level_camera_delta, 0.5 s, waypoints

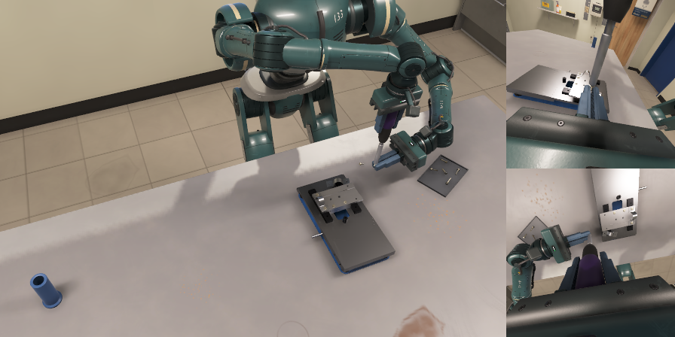R 337 806 859, -2 100 6, -93 0 -36, 35. L 347 960 861, -90 20 -38, -39 -1 92, 3. Base. Camera 1091, 0 75 66, 100 0 0

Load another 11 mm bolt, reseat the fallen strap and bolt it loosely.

R499508501500500500465 L500499500500500500497 B500500500
